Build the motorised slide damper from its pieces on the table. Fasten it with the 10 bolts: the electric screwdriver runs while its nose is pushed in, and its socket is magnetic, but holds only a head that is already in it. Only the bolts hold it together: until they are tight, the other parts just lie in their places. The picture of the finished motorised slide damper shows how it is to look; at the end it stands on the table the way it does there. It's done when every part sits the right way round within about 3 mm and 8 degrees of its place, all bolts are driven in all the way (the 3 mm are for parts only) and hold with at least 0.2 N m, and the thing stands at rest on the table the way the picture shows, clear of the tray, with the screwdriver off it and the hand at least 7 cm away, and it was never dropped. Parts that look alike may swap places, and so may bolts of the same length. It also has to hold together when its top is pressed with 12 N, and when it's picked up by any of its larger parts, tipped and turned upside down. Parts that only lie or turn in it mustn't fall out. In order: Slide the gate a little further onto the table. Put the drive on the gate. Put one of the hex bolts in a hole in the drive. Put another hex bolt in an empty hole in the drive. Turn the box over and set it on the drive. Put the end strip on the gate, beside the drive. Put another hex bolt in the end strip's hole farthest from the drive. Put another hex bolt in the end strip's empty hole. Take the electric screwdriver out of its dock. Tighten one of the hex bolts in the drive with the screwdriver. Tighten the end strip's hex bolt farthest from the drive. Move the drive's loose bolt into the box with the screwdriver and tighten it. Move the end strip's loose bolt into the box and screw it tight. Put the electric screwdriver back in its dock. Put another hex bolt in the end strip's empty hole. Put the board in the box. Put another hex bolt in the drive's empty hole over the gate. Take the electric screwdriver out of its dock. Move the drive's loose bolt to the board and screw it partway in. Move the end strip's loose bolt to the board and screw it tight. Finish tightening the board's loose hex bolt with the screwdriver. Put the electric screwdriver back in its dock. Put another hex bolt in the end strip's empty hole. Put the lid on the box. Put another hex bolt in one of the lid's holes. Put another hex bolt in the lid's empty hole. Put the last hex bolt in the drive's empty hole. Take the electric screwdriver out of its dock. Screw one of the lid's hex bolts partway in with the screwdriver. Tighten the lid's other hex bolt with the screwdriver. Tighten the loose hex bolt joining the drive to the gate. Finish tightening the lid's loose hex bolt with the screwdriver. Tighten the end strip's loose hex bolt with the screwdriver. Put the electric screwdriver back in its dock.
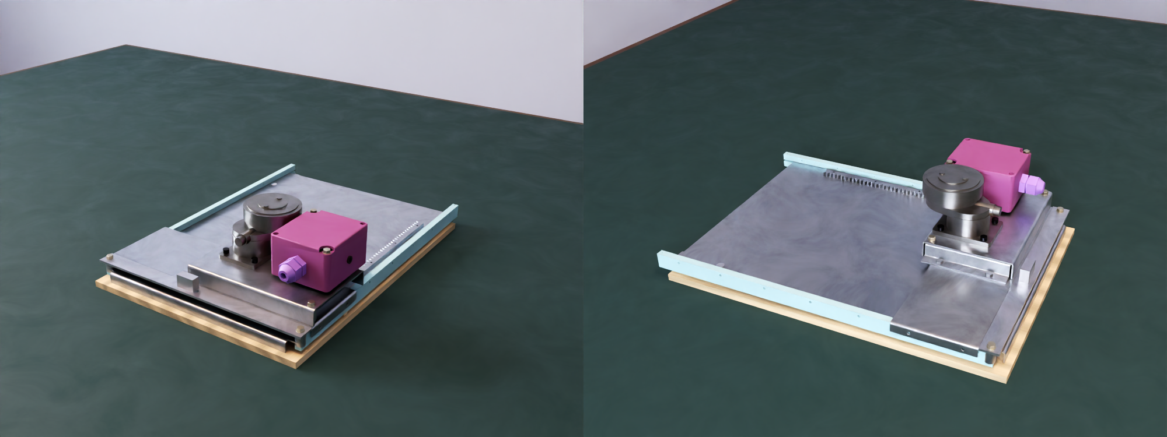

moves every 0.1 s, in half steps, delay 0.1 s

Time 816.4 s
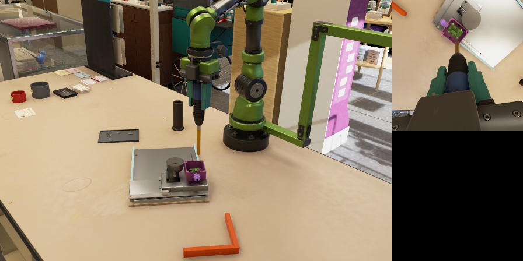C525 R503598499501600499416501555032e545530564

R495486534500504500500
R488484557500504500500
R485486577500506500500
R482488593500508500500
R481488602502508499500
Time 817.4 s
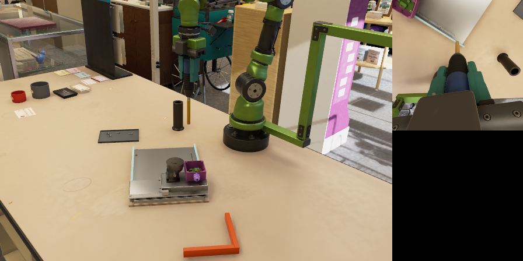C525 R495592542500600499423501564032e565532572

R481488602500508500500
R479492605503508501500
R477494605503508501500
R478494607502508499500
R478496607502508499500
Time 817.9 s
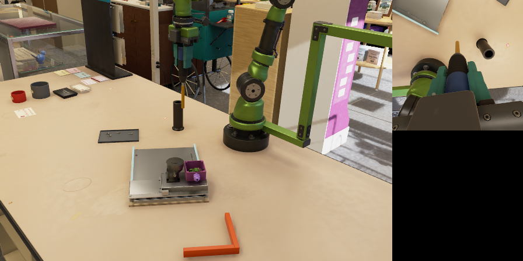C525 R489590570500600499429501570032e567532572

R477500605503508501500
R481516591503506501500
R486538570500504500500
R491566541500504500500
R496588514
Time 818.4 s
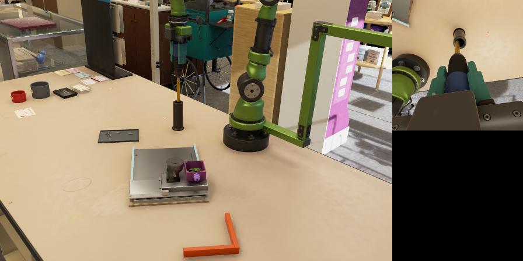C525 R484596594500600499433501574032e558531571

R500588500
R499572498
R499552496
R499536496
R499530498
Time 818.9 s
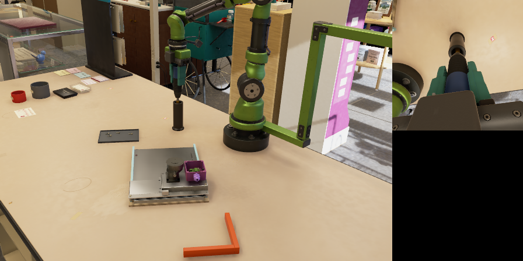C525 R483616595500600499433501574032e552530572

R502528499
R502518499
R500506500
hold
hold
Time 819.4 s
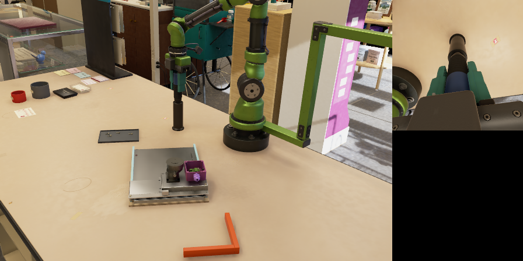C525 R483621594500600499433501574032e550530572

hold
hold
R500500500
R500502500
R500504500
R500504500
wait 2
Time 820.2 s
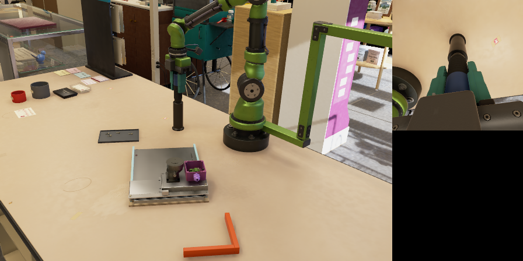C525 R484622594500600499433501574032e549530572

hold
hold
R500502500501500502516
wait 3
R500500500
hold
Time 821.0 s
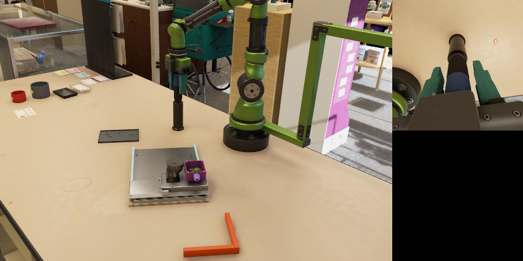C525 R484622594500600500433500575048e549530572

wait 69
R500498500
R500486500
R500470500
R499448498
R499432498
R496428499498504501500
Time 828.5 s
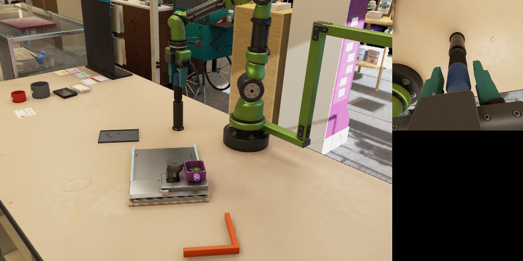C525 R484614594499600500433500574048e553530572

R487438500499514503500
R470466500498532505500
R456492496494548508500
R444504492491562512500
R437508490489568512505
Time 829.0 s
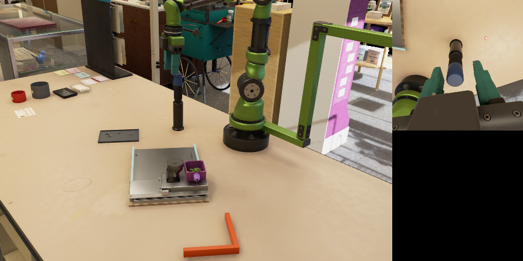C525 R476603593494600497457500590048e553530572

R437510488488570513500
R439510489486570513500
R439510489483570512500
R438512488481570511500
R440512487479570512497
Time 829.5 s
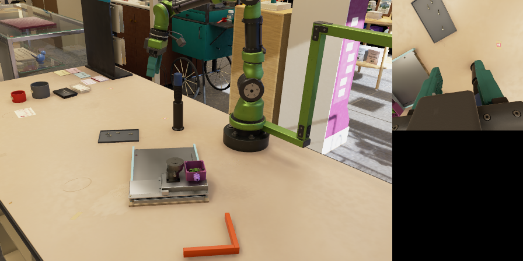C525 R459606590480598493522512597053e543530571

R444512486478570510500
R444514486475568509500
R444518486474566509500
R445520487472566510500
R447522487469566509500
